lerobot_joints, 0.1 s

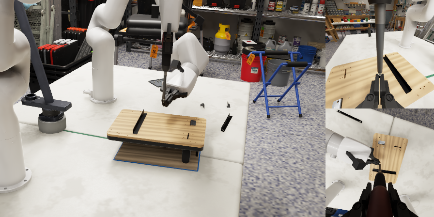R joints 12 8 36 87 -5 87 33, 422 25 361, 0 0 -100, 26 -97 0, 34. L joints 138 -23 -124 132 62 61 -138, 428 50 165, -25 -90 -35, -97 26 0, 2. Camera 670 -1010 610, -22 89 -40, 96 26 5
{"right_j1.pos": 12.0, "right_j2.pos": 8.0, "right_j3.pos": 35.8, "right_j4.pos": 87.0, "right_j5.pos": -4.7, "right_j6.pos": 86.8, "right_j7.pos": 32.9, "right_grip.pos": 38, "left_j1.pos": 137.9, "left_j2.pos": -22.8, "left_j3.pos": -124.4, "left_j4.pos": 131.6, "left_j5.pos": 61.9, "left_j6.pos": 61.3, "left_j7.pos": -137.5, "left_grip.pos": 2}

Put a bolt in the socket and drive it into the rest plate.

{"right_j1.pos": 12.0, "right_j2.pos": 8.0, "right_j3.pos": 35.8, "right_j4.pos": 86.9, "right_j5.pos": -4.7, "right_j6.pos": 86.9, "right_j7.pos": 32.9, "right_grip.pos": 0, "left_j1.pos": 138.4, "left_j2.pos": -22.1, "left_j3.pos": -124.9, "left_j4.pos": 131.7, "left_j5.pos": 62.3, "left_j6.pos": 61.8, "left_j7.pos": -137.6, "left_grip.pos": 0}
